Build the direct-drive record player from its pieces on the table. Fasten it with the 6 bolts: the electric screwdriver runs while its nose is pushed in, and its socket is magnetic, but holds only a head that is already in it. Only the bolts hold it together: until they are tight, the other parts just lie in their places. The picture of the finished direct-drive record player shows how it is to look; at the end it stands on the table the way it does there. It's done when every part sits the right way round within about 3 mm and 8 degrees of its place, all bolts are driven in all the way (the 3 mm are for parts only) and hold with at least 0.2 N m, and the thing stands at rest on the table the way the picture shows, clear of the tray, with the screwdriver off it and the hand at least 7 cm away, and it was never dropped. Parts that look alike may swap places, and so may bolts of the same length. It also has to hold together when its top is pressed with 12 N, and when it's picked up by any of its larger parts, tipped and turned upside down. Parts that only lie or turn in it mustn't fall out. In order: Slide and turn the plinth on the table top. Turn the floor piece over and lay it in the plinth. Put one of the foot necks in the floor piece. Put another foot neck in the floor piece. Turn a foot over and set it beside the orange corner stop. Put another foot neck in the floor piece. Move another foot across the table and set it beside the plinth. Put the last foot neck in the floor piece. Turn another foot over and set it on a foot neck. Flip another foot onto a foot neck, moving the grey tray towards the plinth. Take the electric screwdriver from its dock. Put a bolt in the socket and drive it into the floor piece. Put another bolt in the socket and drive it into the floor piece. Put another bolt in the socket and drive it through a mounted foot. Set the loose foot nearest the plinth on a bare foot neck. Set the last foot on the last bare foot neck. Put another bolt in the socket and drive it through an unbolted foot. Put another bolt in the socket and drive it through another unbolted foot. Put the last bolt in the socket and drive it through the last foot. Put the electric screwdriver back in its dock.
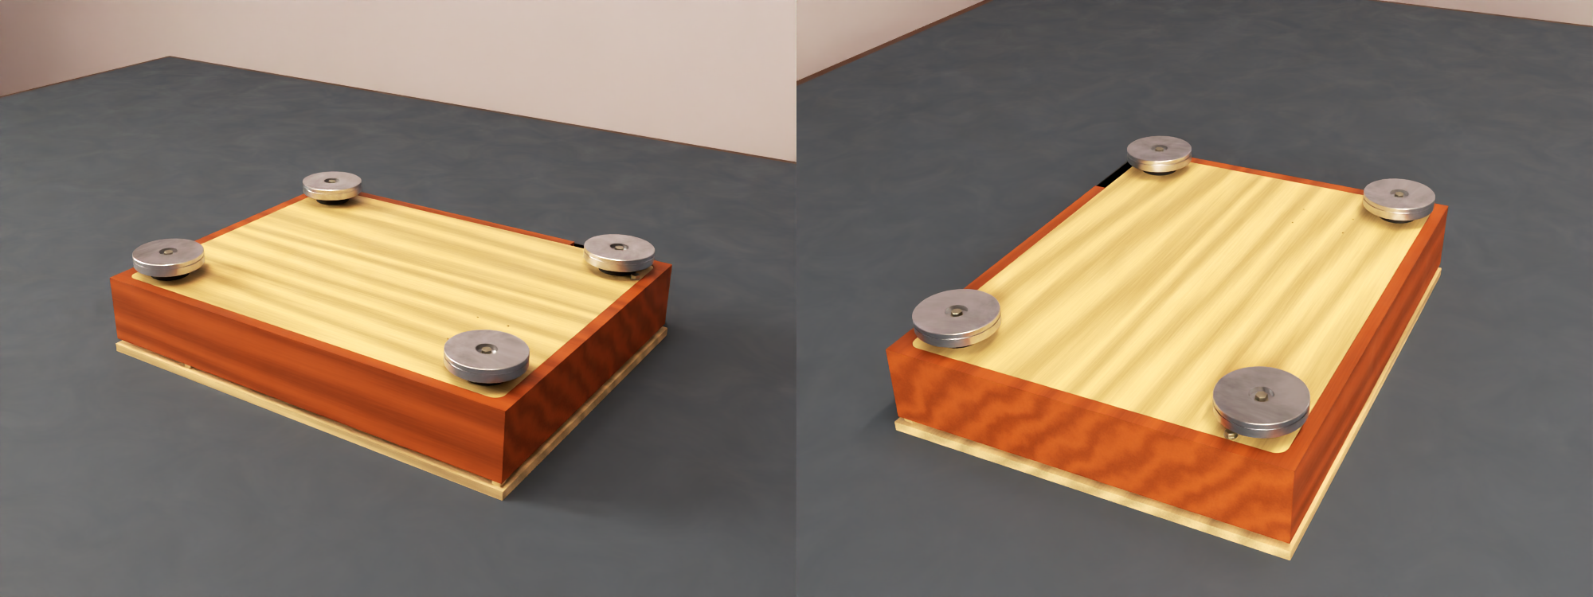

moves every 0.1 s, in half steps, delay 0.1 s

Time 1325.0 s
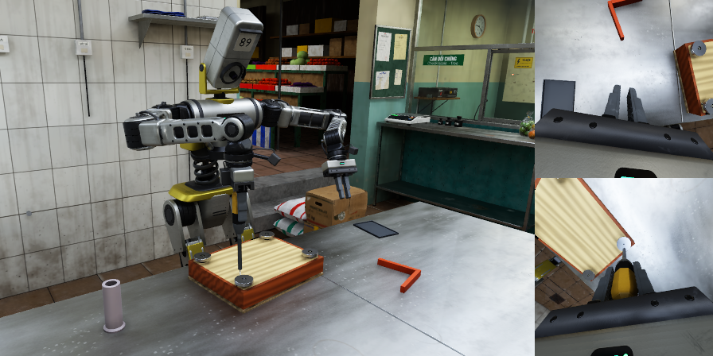C515 R487591493503600501525500403033e421544524 L572609596517587453406500467014e575554693

R517510503
R511508502
hold
hold
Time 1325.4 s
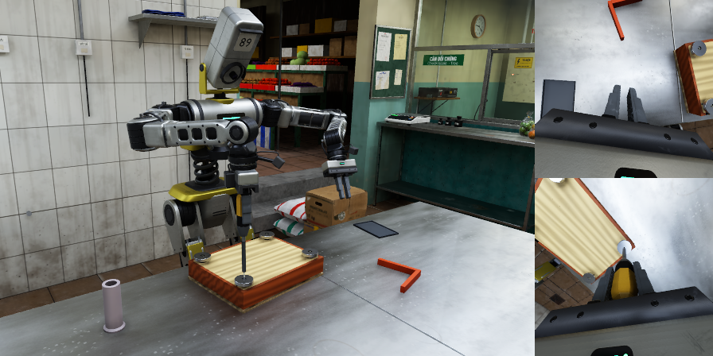C515 R490593493503600501525500403033e424545525 L572609596517587453406500467014e575554693

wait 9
R503498501
R503500501
hold
R500502500
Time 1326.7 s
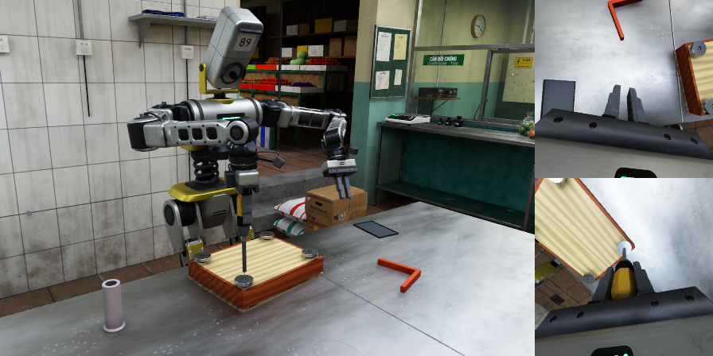C515 R490593493503600501525500403033e424545525 L572609596517587453406500467014e575554693

R500504500
hold
R498500501
hold
